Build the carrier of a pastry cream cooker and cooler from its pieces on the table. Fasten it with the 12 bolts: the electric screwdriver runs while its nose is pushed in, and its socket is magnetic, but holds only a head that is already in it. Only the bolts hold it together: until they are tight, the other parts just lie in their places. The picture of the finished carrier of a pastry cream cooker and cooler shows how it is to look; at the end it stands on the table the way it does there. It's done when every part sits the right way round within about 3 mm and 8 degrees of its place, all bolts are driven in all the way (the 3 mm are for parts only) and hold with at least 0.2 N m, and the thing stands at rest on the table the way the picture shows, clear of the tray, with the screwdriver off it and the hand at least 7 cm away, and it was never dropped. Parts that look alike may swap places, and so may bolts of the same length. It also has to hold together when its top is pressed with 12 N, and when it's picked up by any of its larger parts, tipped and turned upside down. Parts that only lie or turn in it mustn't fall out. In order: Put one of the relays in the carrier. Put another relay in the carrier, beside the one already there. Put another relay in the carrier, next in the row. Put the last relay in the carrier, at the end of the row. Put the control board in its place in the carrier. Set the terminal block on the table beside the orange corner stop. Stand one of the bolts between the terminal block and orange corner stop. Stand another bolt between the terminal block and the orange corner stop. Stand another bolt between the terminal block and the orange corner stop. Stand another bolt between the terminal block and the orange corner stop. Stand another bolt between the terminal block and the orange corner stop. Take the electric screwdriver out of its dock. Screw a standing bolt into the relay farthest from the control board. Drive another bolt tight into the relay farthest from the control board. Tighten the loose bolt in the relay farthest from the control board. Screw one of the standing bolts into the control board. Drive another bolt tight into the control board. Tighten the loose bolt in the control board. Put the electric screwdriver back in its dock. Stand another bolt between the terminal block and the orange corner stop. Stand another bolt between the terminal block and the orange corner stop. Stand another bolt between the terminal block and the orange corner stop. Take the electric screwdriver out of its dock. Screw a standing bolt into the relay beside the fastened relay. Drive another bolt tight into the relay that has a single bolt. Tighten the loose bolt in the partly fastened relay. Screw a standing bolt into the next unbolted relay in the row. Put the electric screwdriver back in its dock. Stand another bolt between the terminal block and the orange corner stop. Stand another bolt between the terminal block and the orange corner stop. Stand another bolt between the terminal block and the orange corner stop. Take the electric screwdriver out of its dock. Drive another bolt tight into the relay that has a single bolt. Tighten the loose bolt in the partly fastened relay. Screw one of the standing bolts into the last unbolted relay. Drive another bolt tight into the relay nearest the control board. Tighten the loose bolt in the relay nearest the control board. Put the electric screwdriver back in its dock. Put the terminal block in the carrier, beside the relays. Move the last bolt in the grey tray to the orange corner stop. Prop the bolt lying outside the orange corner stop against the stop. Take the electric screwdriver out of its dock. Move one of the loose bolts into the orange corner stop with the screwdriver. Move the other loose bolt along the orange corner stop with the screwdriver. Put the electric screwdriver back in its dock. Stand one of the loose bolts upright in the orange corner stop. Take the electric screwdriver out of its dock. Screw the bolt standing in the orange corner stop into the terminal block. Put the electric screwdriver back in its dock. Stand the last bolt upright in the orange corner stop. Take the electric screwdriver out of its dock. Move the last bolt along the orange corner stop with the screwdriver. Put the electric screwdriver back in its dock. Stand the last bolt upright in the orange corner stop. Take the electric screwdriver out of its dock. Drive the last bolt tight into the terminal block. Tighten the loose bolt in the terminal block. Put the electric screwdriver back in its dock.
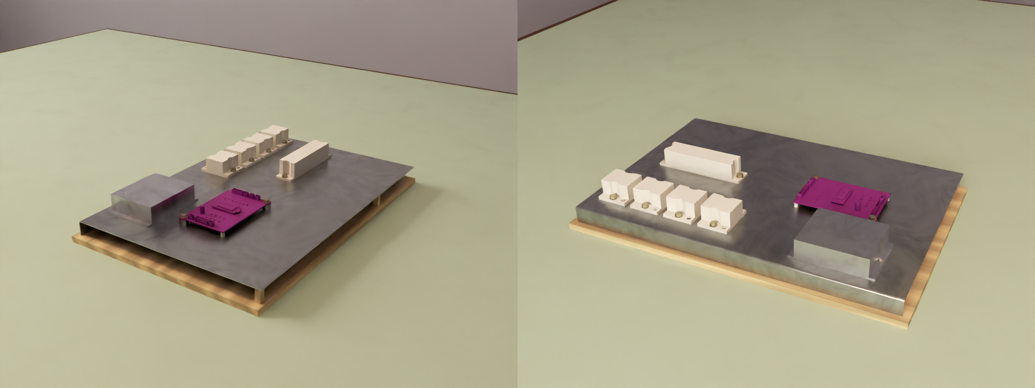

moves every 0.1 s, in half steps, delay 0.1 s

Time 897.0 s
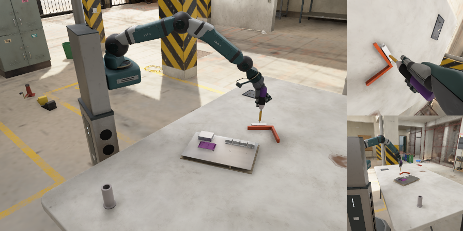C527 R615655576551554433534558574000t571593577i522545584m505540572e508560601

hold
hold
hold
hold
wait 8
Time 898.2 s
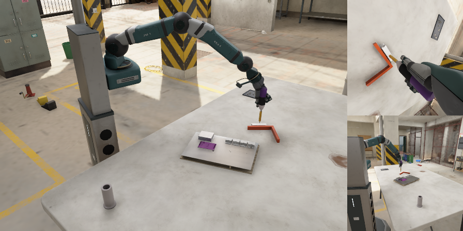C527 R615655576551554433534558574000t571593577i522545584m505540572e508560601

hold
R495492497500500500500
R486480484500502500500
R473468467502506501500
R457462448502510501500
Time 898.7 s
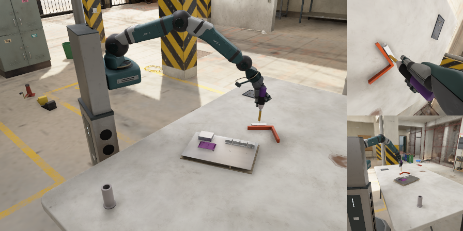C527 R612652572550554432536558573000t571593577i522545584m505540572e506556599

R445466433500512500500
R436476429500512500500
R430486431502514501500
R430496435502514501500
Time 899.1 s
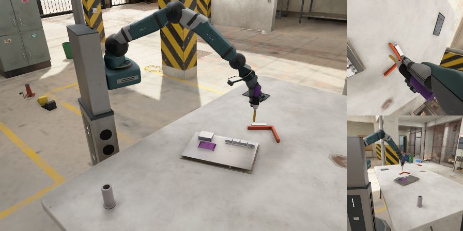C527 R599647557543554428543558569000t571593577i522545584m505540572e500545593

R429500437502514501500
R430498435501514503500
R428496434501514503500
R425498435502516501500
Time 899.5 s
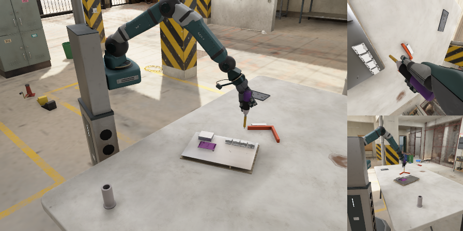C527 R585647545536554424549558565000t571593577i522545584m505540572e495540589

R424498436500516500500
R423498438500516500500
R422496440502516501500
R420494443502516501500
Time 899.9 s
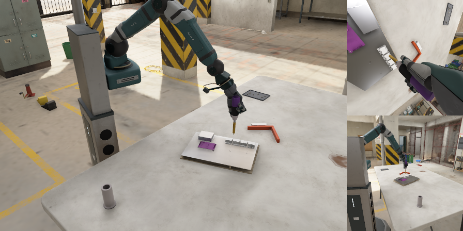C527 R566647530526554420557558558000t571593577i522545584m505540572e487533582

R420500448502516501500
R420510450502516501500
R426520456499514502500
R440526467499510502500
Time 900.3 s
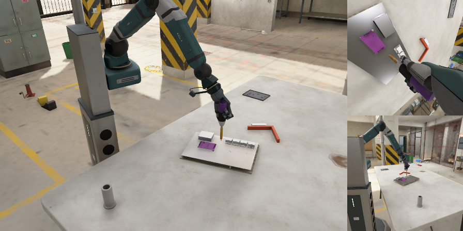C527 R551648521518554418563558552000t571593577i522545584m505540572e482530578

R456528480502508501500
R479526489
R493520496
hold
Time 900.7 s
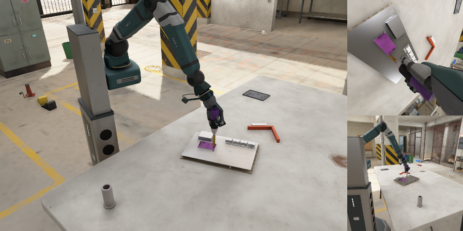C527 R543655517514554417565559549000t571593577i522545584m505540572e482533573

R499500502500500500500
hold
hold
hold
hold
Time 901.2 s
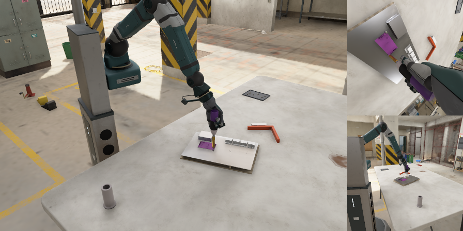C527 R543655517514554417565559549000t571593577i522545584m505540572e482533573

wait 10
R502498504
hold
hold
R501500503
hold
R501502503
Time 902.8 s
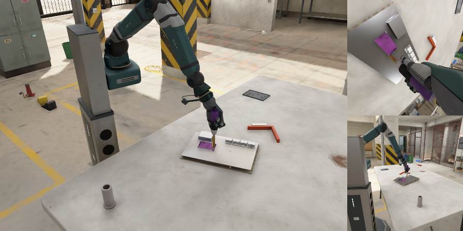C527 R543655517514554417565558549000t571593577i522545584m505540572e482533573

hold
R502500501
R501500503
R501502503
hold
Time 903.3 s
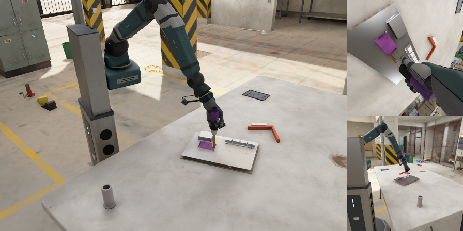C527 R543655517514554417565559549000t571593577i522545584m505540572e482533573

hold
hold
hold
hold
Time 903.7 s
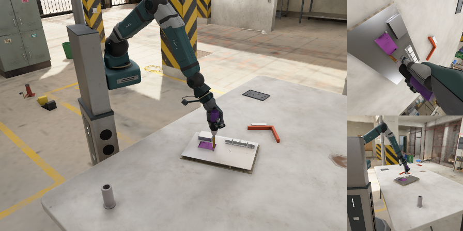C527 R543656517514554417565559549000t571593577i522545584m505540572e482534573

hold
hold
hold
hold
hold
hold
hold
hold
hold
hold
hold
hold
hold
hold
hold
hold
R501500503
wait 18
R499500502
hold
R499498502
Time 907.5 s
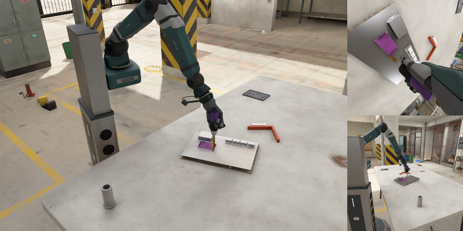C527 R543656517514554417565559549000t571593577i522545584m505540572e482534573

R499498502
hold
hold
R502500501
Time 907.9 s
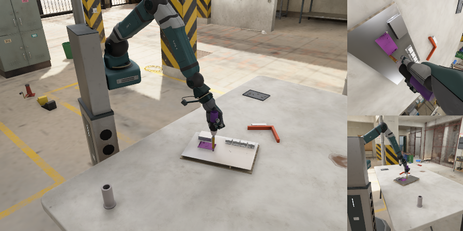C527 R543656517514554417565559549000t571593577i522545584m505540572e482534573

hold
R501500503
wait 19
R501500503
hold
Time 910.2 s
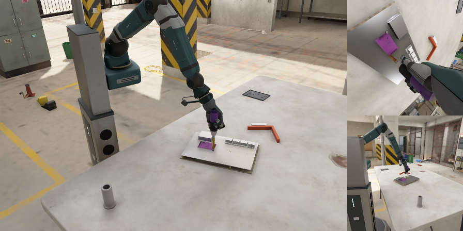C527 R543656517514554417565559549000t571593577i522545584m505540572e482534573

R501500503
R501500503
hold
R502500501
hold
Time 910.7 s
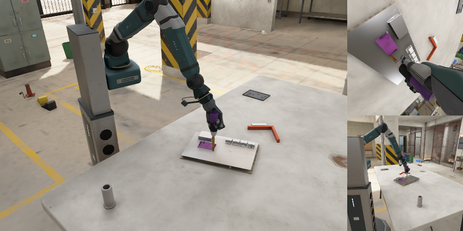C527 R543657517514554417565559549000t571593577i522545584m505540572e483534573

R502500501
R502500501
R502502501
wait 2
R500502500
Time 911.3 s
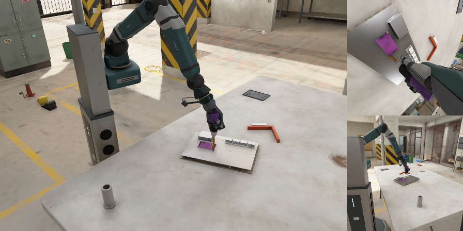C527 R543657516514554417564559549000t571593577i522545584m505540572e483535572

hold
hold
hold
hold
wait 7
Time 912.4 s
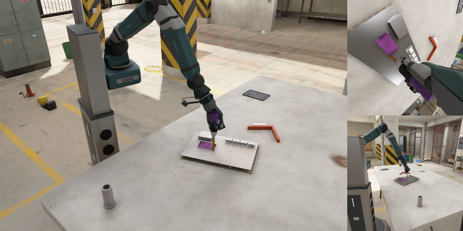C527 R543657517514554417564559549000t571593577i522545584m505540572e483535572

hold
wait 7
R498506499
R498508499
R498508499
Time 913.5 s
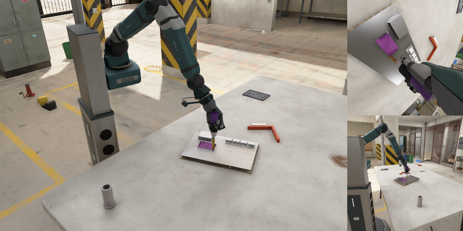C527 R543658516514554417564559549000t571593577i522545584m505540572e483535572

hold
R498506496
hold
R497506498
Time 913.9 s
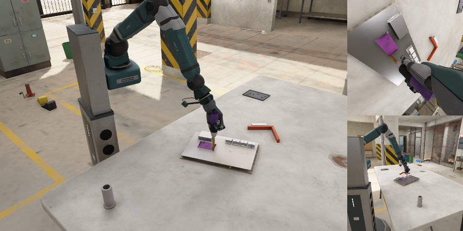C527 R543658516513554417564559549000t571593577i522545583m505540572e483535572

hold
R497508498
hold
hold
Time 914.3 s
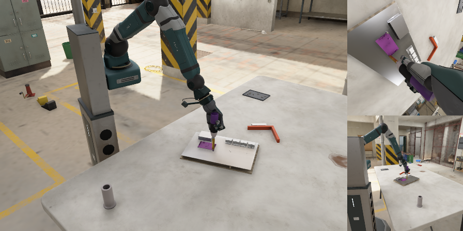C527 R543658517514554417565559549000t571593577i522545583m505540572e483535572

hold
hold
hold
hold
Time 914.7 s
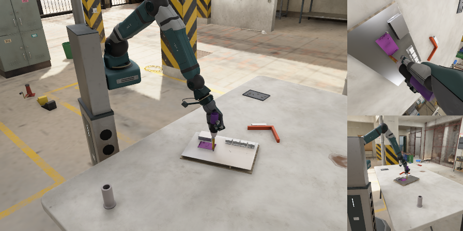C527 R543658517514554417565559549000t571593577i522545583m505540572e483535572

hold
R497508498
hold
hold
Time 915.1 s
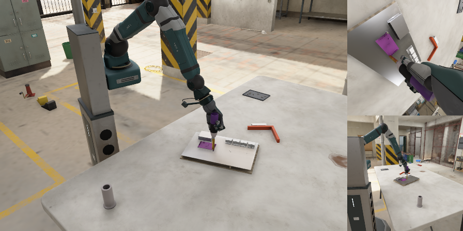C527 R543659517514554417565559549000t571593577i522545583m505540572e483536572

hold
hold
hold
hold
